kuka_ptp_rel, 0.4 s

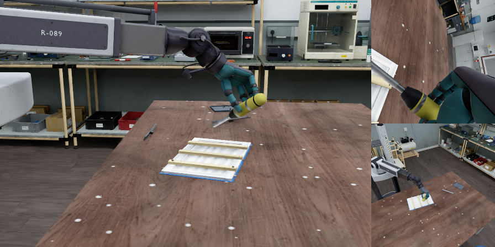R joints -29 85 102 -18 -41 -21, 697 303 909, 38 -36 -85, 67 75 -2, 28, tips 15 20 123, 21 64 123, 4 64 123, -13 64 120, -28 60 108. Torso joints 645. Base. Camera 626 -845 1165, -8 96 -26, 100 8 0

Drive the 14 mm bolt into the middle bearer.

PTP_REL {A1 6.30, A2 0.29, A3 3.2, A4 4.81, A5 5.81, A6 -16.81}
GRIP(13.3)
